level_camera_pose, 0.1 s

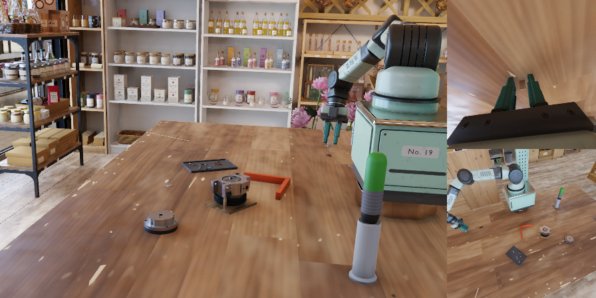R 406 406 1699, -15 93 -34, 91 0 -41, 26. Camera 430, 1 26 97, 100 -3 0
R601602675485593466591500459026

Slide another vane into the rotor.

R602601675483593468588500453026
